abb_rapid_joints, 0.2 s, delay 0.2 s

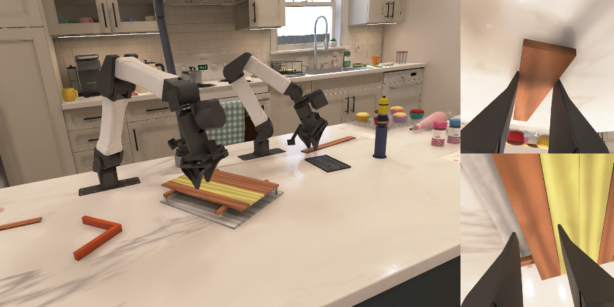R joints 32 24 85 58 84 7, 380 -72 76, 13 21 -97, -44 89 14, 40. L joints -58 -27 152 30 110 36, 140 493 14, -8 52 -85, -99 -15 0, 35. Camera 1169 -317 412, -88 38 -30, 41 91 -7
T_ROB_R: MoveAbsJ [32.0,24.4,84.7,57.8,83.5,6.9], vmax, fine, tool0;
T_ROB_R: g_MoveTo 40.0;
T_ROB_L: MoveAbsJ [-58.5,-27.1,152.1,29.8,109.7,35.9], vmax, fine, tool0;
T_ROB_L: g_MoveTo 34.5;

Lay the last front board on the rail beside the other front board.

T_ROB_L: MoveAbsJ [-58.1,-27.0,152.1,29.8,110.2,36.3], vmax, fine, tool0;
T_ROB_L: g_MoveTo 24.4;
